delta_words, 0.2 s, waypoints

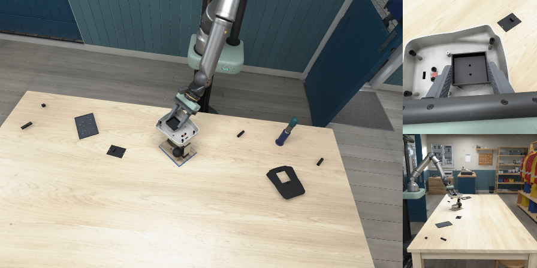R -40 826 639, -49 72 -49, -71 0 71, 56. Base. Camera 1788, 8 82 57, 100 -9 0

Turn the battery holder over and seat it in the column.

R right 0 tipaway 0 open 12
